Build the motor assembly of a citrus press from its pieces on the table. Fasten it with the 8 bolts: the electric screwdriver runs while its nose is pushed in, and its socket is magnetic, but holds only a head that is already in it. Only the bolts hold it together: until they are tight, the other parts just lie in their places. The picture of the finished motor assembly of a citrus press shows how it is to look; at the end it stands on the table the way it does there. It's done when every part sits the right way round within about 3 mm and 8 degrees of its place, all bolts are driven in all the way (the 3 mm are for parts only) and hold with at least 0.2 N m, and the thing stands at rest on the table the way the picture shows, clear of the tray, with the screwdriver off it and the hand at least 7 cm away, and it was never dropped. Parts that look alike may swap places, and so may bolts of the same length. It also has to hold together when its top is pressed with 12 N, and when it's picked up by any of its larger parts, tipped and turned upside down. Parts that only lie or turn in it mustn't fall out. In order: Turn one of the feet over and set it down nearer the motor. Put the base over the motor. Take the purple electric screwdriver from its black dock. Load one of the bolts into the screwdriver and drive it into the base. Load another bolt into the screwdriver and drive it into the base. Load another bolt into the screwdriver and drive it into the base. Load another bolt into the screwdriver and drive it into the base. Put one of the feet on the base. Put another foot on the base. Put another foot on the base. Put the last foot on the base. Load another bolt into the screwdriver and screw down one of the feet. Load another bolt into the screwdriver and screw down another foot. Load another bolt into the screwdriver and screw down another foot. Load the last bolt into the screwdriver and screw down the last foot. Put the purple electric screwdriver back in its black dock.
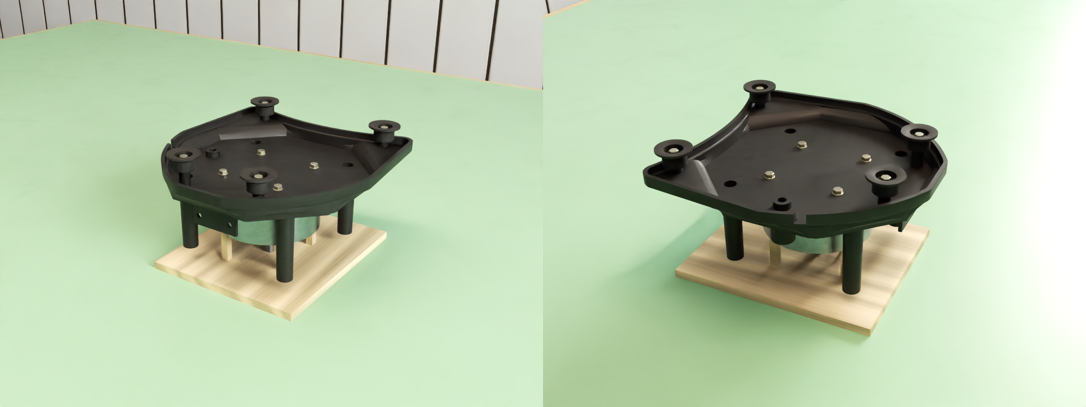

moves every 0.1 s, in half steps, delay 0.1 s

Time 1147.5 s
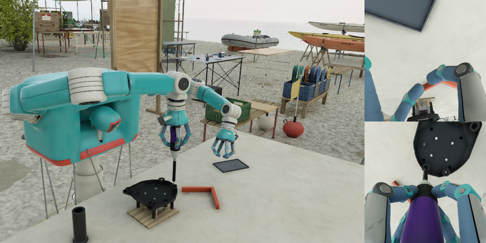C519 R497603498502600499474502597028t500478620i520500619m500519619r479500620e436547458 L554648572485593467598519509011t500512612i596500608m500488611r408500612e520586647

Ri466497474m498469478r535497474 L568518558537462497500
Ri466497474m498469478r535497474 L565526553534462496500
Ri466497474m498469478r535497474 L556538545531462490500
Ri466497474m498469478r535497474 L542540535524468490500
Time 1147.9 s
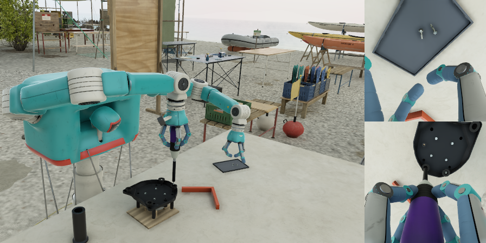C519 R497603498502600499474502596028t500478620i520500619m500519619r479500620e436547458 L569654584493599489591511540011t500512612i596500608m500488611r408500612e523588642

Ri466497474m498469478r535497474 L526532523516478491500
Ri466497474m498469478r535497474 L515518514510488493500
Ri466497474m498469478r535497474
Ri466497474m498469478r535497474
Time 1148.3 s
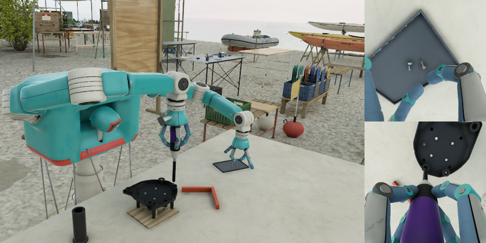C519 R497603498502600499474502596028t500478620i520500619m500519619r479500620e436547458 L574661589499600500584501553011t500512612i596500608m500488611r408500612e524590639

Ri466497474m498469478r535497474 L498496501
Ri466497474m498469478r535497474
Ri466497474m498469478r535497474
Ri466497474m498469478r535497474
Ri466497474m498469478r535497474
Ri466497474m498469478r535497474 L498496501500498500500
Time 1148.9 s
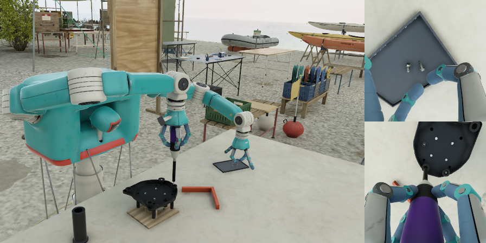C519 R498603498502600499474502596028t500478620i520500619m500519619r479500620e436547458 L574661589500600500585500553011t500512612i596500608m500488611r408500612e524590639

Ri466497474m498469478r535497474
Ri466497474m498469478r535497474
Ri466497474m498469478r535497474
Ri466497474m498469478r535497474
Ri466497474m498469478r535497474
Ri466497474m498469478r535497474
Ri466497474m498469478r535497474
Ri466497474m498469478r535497474
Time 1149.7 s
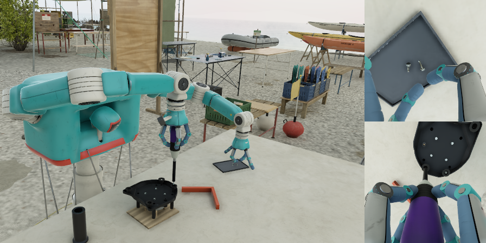C519 R497603498502600499474502596028t500478620i520500619m500519619r479500620e436547458 L574661589499600500584500554011t500512612i596500608m500488611r408500612e524590639

Ri466497474m498469478r535497474
Ri466497474m498469478r535497474
Ri466497474m498469478r535497474
Ri466497474m498469478r535497474
Ri466497474m498469478r535497474
Ri466497474m498469478r535497474
Ri466497474m498469478r535497474
Rt500524485i466497474m498469478r535497474
Ri466497474m498469478r535497474
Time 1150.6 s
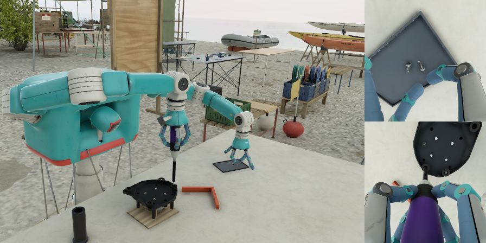C519 R497603498502600499474502596028t500478620i520500619m500519619r479500620e436547458 L574661589499600500584500554011t500512612i596500608m500488611r408500612e524590639

Ri466497474m498469478r535497474
Ri466497474m498469478r535497474
Ri466497474m498469478r535497474
Ri466497474m498469478r535497474
Ri466497474m498469478r535497474
Ri466497474m498469478r535497474
Ri466497474m498469478r535497474
Ri466497474m498469478r535497474
Ri466497474m498469478r535497474
Ri466497474m498469478r535497474
Ri466497474m498469478r535497474
Ri466497474m498469478r535497474
Ri466497474m498469478r535497474
Ri466497474m498469478r535497474
Ri466497474m498469478r535497474
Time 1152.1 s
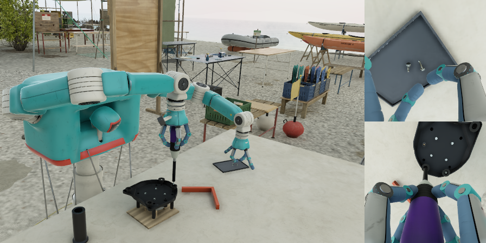C519 R497603498502600499474502596028t500478620i520500619m500519619r479500620e436547458 L574661589499600500584500554011t500512612i596500608m500488611r408500612e524590639

Ri466497474m498469478r535497474
Ri466497474m498469478r535497474
Ri466497474m498469478r535497474
Ri466497474m498469478r535497474
Ri466497474m498469478r535497474
Ri466497474m498469478r535497474
Ri466497474m498469478r535497474
Ri466497474m498469478r535497474
Ri466497474m498469478r535497474
Ri466497474m498469478r535497474
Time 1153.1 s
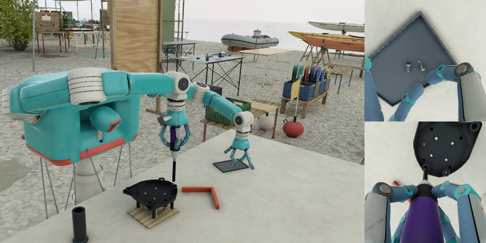C519 R497603498502600499474502596028t500478620i520500619m500519619r479500620e436547458 L574661589499600500584500554011t500512612i596500608m500488611r408500612e524590639

Ri466497474m498469478r535497474
Ri466497474m498469478r535497474
Ri466497474m498469478r535497474
Ri466497474m498469478r535497474
Ri466497474m498469478r535497474
Ri466497474m498469478r535497474
Ri466497474m498469478r535497474
Ri466497474m498469478r535497474
Ri466497474m498469478r535497474
Ri466497474m498469478r535497474
R500496500i466497474m498469478r535497474
R500498500i466497474m498469478r535497474
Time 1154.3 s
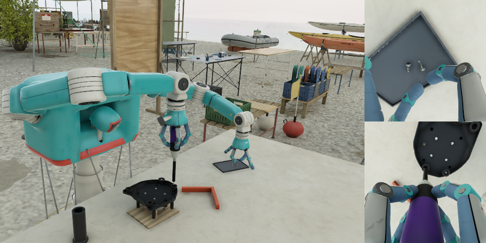C519 R498603498502600499474502596028t500478620i520500619m500519619r479500620e437547458 L574661589499600500584500554011t500512612i596500608m500488611r408500612e524590639

R498500501i466497474m498469478r535497474
R498502501i466497474m498469478r535497474
R498502501i466497474m498469478r535497474
R498502501i466497474m498469478r535497474
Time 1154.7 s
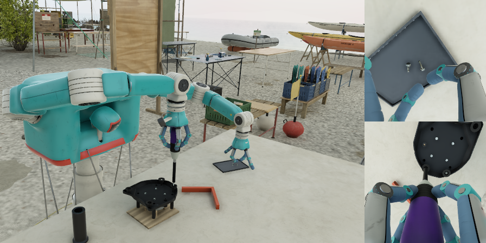C519 R498605497502600499474502596028t500478620i520500619m500519619r479500620e437548458 L574661589499600500584500554011t500512612i596500608m500488611r408500612e524590639

R498500501i466497474m498469478r535497474
R499498503i466497474m498469478r535497474
R499498503i466497474m498469478r535497474
R498498501i466497474m498469478r535497474
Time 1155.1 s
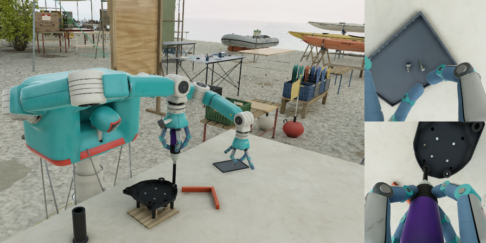C519 R498606498502600499474502596028t500478620i520500619m500519619r479500620e437548458 L574661589499600500584500554011t500512612i596500608m500488611r408500612e524590639

R498498501i466497474m498469478r535497474
R498500501i466497474m498469478r535497474
Ri466497474m498469478r535497474
Ri466497474m498469478r535497473
Ri466497474m498469478r535497473
Ri466497474m498469478r535497474
Ri466497474m498469478r535497474
Ri466497474m498469478r535497473
Ri466497474m498469478r535497473
Ri466497474m498469478r535497473
Ri466497474m498469478r535497474
Ri466497474m498469478r535497474
Ri466497474m498469478r535497473
Ri466497474m498469478r535497473
Ri466497474m498469478r535497473
Ri466497474m498469478r535497473
Ri466497474m498469478r535497473
Ri466497474m498469478r535497473
Ri466497474m498469478r535497473
Ri466497474m498469478r535497473
Ri466497474m498469478r535497473
Ri466497474m498469478r535497473
Ri466497474m498469478r535497473
Ri466497474m498469478r535497473
Ri466497474m498469478r535497473
Ri466497474m498469478r535497473
Ri466497474m498469478r535497473
Ri466497474m498469478r535497473
Ri466497474m498469478r535497473
Ri466497474m498469478r535497473
Ri466497474m498469478r535497473
Ri466497474m498469478r535497473
Ri466497474m498469478r535497473
Ri466497474m498469478r535497473
Ri466497474m498469478r535497473
Ri466497474m498469478r535497473
Ri466497474m498469478r535497473
Ri466497474m498469478r535497473
Ri466497474m498469478r535497473
Ri466497474m498469478r535497473
Ri466497474m498469478r535497473
Ri466497474m498469478r535497473
Ri466497474m498469478r535497473
Ri466497474m498469478r535497473
Ri466497474m498469478r535497473
Ri466497474m498469478r535497473
Ri466497474m498469478r535497473
Ri466497474m498469478r535497473
Ri466497474m498469478r535497473
Ri466497474m498469478r535497473
Ri466497474m498469478r535497473
Ri466497474m498469478r535497473
Ri466497474m498469478r535497473
Ri466497474m498469478r535497473
Ri466497474m498469478r535497473
Ri466497474m498469478r535497473
Ri466497474m498469478r535497473
Ri466497474m498469478r535497473
Ri466497474m498469478r535497473
Ri466497474m498469478r535497473
Ri466497474m498469478r535497473
Ri466497474m498469478r535497473
R498498501i466497474m498469478r535497473
R498494501i466497474m498469478r535497473
R498492501i466497474m498469478r535497473
Ri466497474m498469478r535497473
Ri466497474m498469478r535497473
